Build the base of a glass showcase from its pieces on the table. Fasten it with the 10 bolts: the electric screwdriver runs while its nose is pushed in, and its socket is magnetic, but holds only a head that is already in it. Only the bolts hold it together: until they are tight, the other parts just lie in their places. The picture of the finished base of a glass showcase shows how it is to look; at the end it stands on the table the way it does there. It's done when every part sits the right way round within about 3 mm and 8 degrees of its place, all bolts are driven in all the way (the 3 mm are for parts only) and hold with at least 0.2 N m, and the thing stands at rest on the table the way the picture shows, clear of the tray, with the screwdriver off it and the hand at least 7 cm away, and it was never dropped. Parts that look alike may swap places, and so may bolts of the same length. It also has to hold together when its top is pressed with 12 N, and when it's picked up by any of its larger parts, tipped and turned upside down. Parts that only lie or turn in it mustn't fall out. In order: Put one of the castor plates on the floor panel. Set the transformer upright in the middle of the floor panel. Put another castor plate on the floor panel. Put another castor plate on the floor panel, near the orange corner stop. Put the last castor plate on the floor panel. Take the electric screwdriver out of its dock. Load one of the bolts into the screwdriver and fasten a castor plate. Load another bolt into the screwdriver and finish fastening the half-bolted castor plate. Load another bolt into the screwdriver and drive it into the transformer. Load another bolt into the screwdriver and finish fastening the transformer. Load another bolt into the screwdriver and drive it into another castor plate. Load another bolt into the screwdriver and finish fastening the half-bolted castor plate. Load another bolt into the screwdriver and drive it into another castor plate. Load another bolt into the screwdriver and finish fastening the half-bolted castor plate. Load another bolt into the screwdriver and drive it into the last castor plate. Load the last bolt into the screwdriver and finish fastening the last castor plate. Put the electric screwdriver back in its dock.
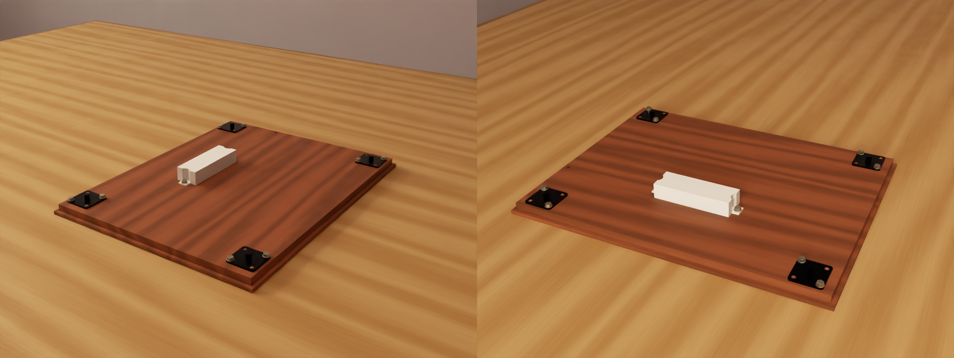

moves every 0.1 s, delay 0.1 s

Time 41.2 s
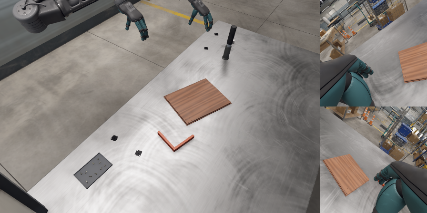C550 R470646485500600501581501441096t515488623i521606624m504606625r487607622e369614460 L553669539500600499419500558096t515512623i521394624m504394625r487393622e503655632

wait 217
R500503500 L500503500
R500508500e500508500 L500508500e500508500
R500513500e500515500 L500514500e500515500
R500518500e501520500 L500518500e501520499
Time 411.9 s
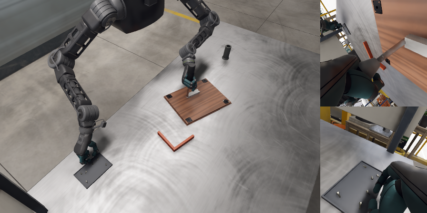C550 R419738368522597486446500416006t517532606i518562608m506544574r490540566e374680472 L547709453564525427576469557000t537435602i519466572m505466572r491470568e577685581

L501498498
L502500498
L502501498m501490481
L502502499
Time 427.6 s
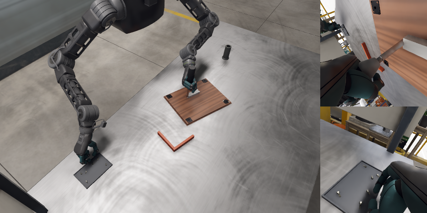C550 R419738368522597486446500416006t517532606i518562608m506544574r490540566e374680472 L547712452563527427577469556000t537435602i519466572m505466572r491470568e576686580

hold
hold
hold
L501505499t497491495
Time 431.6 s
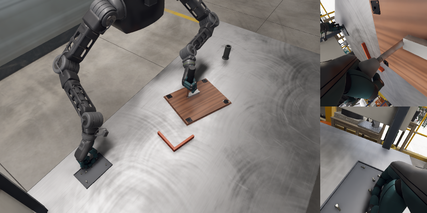C550 R419742362520597483434500425000t518539606i519552608m506543574r490540566e380684467 L547712452563527427577468556000t537435602i519466572m506466572r491470568e576686579

hold
Rt500503501
R499500501t500499500
R499498502t500502499i500497499m500500499r500500499
R500494501t501504497i501494497m500500497r500500497
R500491500t501505497m500500497 Lt497491495
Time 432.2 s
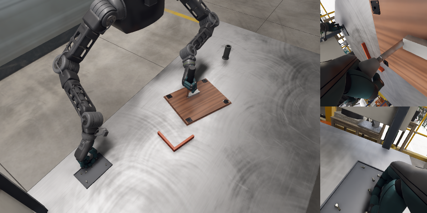C550 R419742363520597483434500425000t517540606i519552608m507543574r490540566e379684467 L547712452563527427577468556000t537435602i519466572m506466572r491470568e576686579

R500488499m500500497r500500497 Lr500488480
R500487500m500500497r500500497
R500491500m500500497r500500497
Rm500500497r500500497
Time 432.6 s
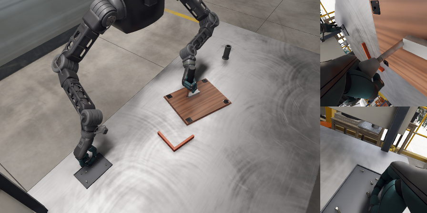C550 R419738363520597483434500425000t517540606i519551608m507543570r490540562e379683467 L547712452563527427577469556000t537435602i519466572m506466572r491470568e576686580

Rm500500497r500501497
Rm500500497r500501497
Rm500500497
Rm500501498r500501498
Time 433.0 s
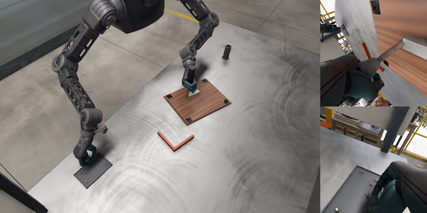C550 R419737363520597483434500425000t517540606i519551608m507543566r490541558e378683467 L547712452563527427577468556000t537435602i519466572m506466572r491470568e576686580

Rm500501498
R499499500r500502499 Lt498491494
Rm500501499
R500500500
hold
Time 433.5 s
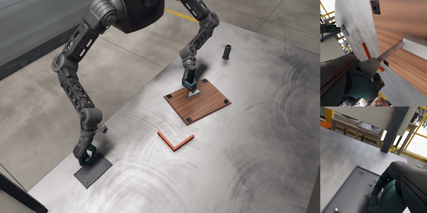C550 R419737363520597483434500425000t517540606i519551608m507545563r490543556e378682468 L547712452563527427577468556000t537435602i520466572m506466572r491470568e576686580

hold
hold
hold
Lr499488479
Lt497491495
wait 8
Lt496490494
hold
hold
hold
Lr499488480
hold
hold
Lm500491481
Rt501504499i501496498
R499497500t501505498i501495497 L500505499
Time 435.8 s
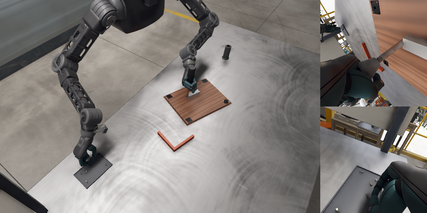C550 R419737363520597483434500425000t517540606i519551608m507545563r490543556e378683467 L547712452563527427577468556000t537435603i519466572m505466572r491470568e576686580

R499496500
R499497502t500503498i500498498m500499503r500499502e496496501 Lt497490493
R498499505t500498500i500504500m500499504r500497506
R497500507t500493501i499510500m499499509r500498506
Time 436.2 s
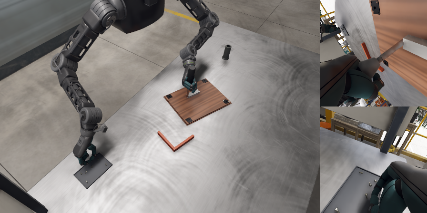C550 R419736364520597483434500425000t517540606i519551608m507544564r490543557e378682468 L547712452563527427577468555000t537435602i519466572m505466572r491470568e576686579

R497501508t500495500i499507500m500499505r500499506
R498503507t500493501i499507500r500499505
R499504506t500496500m500500502
R500502504r500500502
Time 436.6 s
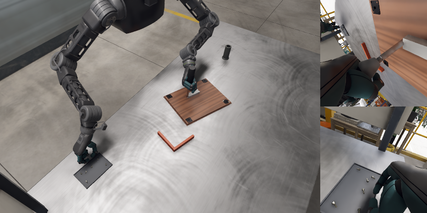C550 R418737367520597483434500425004t517533607i518561607m507543570r490540565e376682470 L547712452563527427577468555000t537435602i519466572m505466572r491470568e576686579

hold
R499500500m500500502 L500504500
Rm500500502 Lt497491495
Lm501490481
Lr500488480
hold
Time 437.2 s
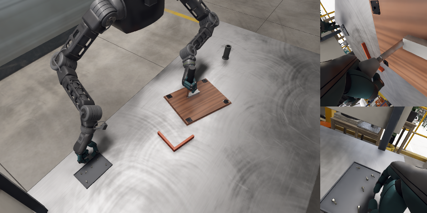C550 R418737367520597483434500425006t517531606i518562608m506543574r490540566e376682471 L547712452563527427577469556000t537435602i519466572m505466572r491470568e576686580

hold
hold
hold
hold
hold
hold
hold
Li503491483
hold
hold
Lt497491494
Li502491483
Lr499488480
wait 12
Li501491483
hold
hold
hold
R500498499
R500496499500501500500
R501494498500504500500
R502495498500508500500 Li502491483
R503498498500513500500
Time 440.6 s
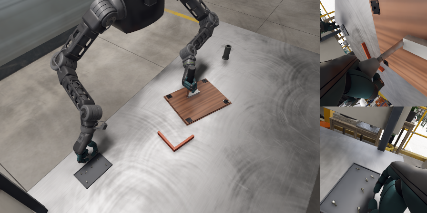C550 R419735367519597483432500426006t517531606i518562608m506543574r490540566e376682471 L547712452563527427577468556000t537435602i519466572m505466572r491470568e576686580

R503501497500517500500
R504503496500518500500
R504505496500517500500e518508487
R502505497500513500500
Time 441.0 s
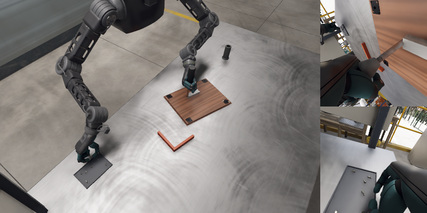C550 R420735366516596479418501443006t517531606i518562608m506543574r490540566e383686467 L547712452563527427577468556000t537435602i519465572m505466572r491470568e576686580

R501503497500509500500
R501502499500505500500
hold
hold
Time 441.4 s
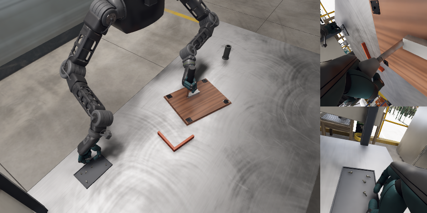C550 R421737365512596477410501456006t517531606i518562608m506543574r490540566e388688464 L547712452563527427577468556000t537435602i519465572m505466572r491470568e576686580

hold
hold
hold
hold
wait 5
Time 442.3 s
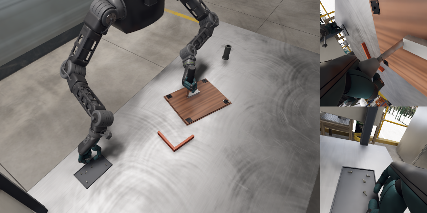C550 R421737365512596477410501456006t517531606i518562608m506543574r490540566e388688464 L547712452563527427577469556000t537435602i519465572m505466572r491470568e576686580

hold
hold
hold
hold
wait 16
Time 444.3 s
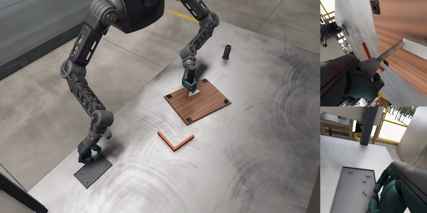C550 R421737365512596477410501456006t517531606i518562608m506543574r490540566e388688464 L547712452563527427577469556000t537435602i519465572m505466572r491470568e576686580

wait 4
R500500499
R500503494500501500500
R499505489500502501500
R499508489500503501500
R500511492
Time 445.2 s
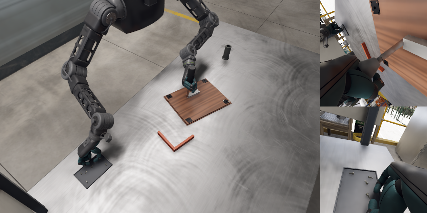C550 R421739362511597477410500457006t517531606i518562608m506543574r490540566e390689462 L547712452563527427577469556000t537435602i519465572m505466572r491470568e576686580

R502509495
R504505497
R505501497
R505498499
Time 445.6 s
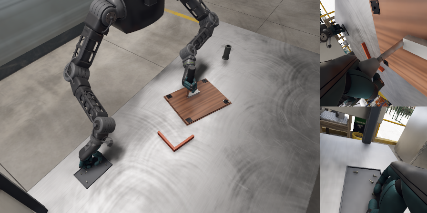C550 R422742360511597476409500459006t517531606i518562608m506543574r490540566e393689460 L547712452563527427577469556000t537435602i519465572m505466572r491470568e576686580

R503493503
R501490508
R498490512
R498493513
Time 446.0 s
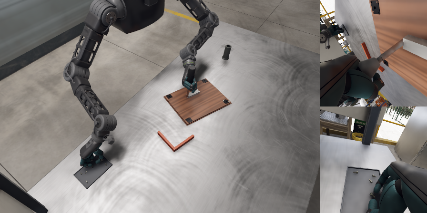C550 R423739362511597476409500459006t517531606i518562608m506543574r490540566e393690460 L547712452563527427577469556000t537435602i519465572m505466572r491470568e576686580

R498496508
hold
hold
hold
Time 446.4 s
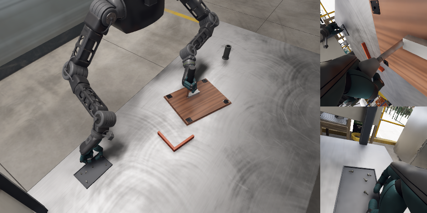C550 R423737364511597476409500459006t517531606i518562608m506543574r490540566e390690463 L547712452563527427577469556000t537435602i519465572m505466572r491470568e576686580

R500500500
hold
hold
hold
hold
hold
hold
hold
Lm500490482
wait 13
Lm501491481
hold
hold
hold
hold
hold
hold
hold
hold
hold
hold
R499501497500501500500t500502499i500499499
R497502493500503500500t500504499i500496499m500500498r500500498e504498493
R496505490500505500500t501505498i501496498m500500497r500500497
R496508489500505500500i501496499m500500497r500500497
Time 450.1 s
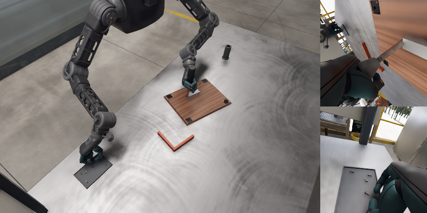C550 R422738363510597476408500460004t518533606i518561607m506543573r490540566e391689462 L547712452563527427577469556000t537435602i519465572m505466572r491470568e576686580

R498510492t500503499i500497499m500500497r500500497
R499507497500501500500i500498500m500500497r500500497
R499504500t500502500i500498500m500500497r500500497 Li503491483
R500505500t499497502i499502502m500500502r500500505
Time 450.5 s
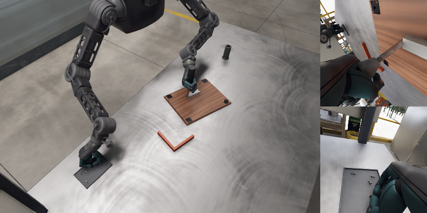C550 R421741360509597476406500465000t518538604i519557606m507543569r490540561e394690459 L547712452563527427577469556000t537435602i519465572m505466572r491470568e576686580

R500504500
R500502500
Rt500498501m500500502
Ri500501501m500500502
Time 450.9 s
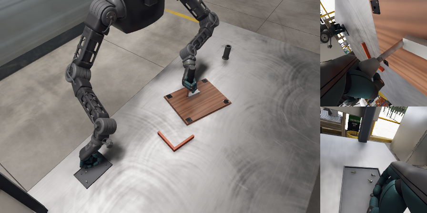C550 R421742360509597476406500465000t517536606i518558607m507543571r490540566e395690459 L547712452563527427577468556000t537435602i520465572m505466572r491470568e576686580

Rm500500502 Li502491484
Rm500500502
Rt500499501
Ri499502501
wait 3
Rt500504501i501496501
R500503500i501495500
Rt500504500i501495500 Li501491483
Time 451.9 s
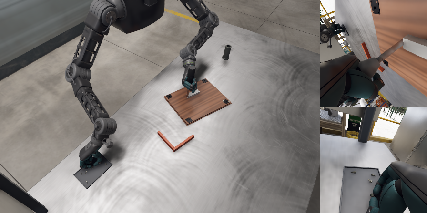C550 R421742360509597476406500465000t518536606i518559608m507543574r490540566e395690459 L547712452563527427577468556000t537435602i520465572m505466572r491470568e576686580

R500504500i500495500
hold
Rt500502500
Rt500500499i500499499r500500499
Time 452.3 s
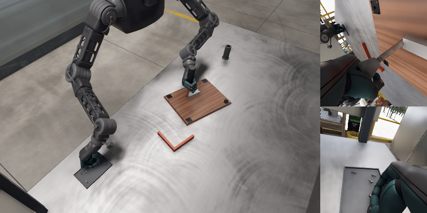C550 R421742360509597476406500465000t518540606i519553608m507543574r490540566e395690459 L547712452563527427577468556000t537435602i519465572m505466572r491470568e576686580

Rt501502498i501497498m500501498r500500497
R500502501t501503497i501496497m500500497
R500499501t500504498m500500497r500500497
R500496501m500500497r500500497
